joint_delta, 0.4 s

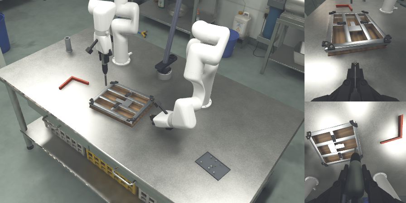R joints 29 -16 2 124 1 71 35, 400 -125 1044, 1 0 -100, -8 -100 0, 31. L joints -9 18 -6 140 60 70 -155, 403 241 818, -8 -85 -52, -100 7 5, 2. Camera 1370 960 1989, -60 -46 -66, -63 78 3

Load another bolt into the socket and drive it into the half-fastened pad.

R500500500498500502500469 L476552510481531551427498
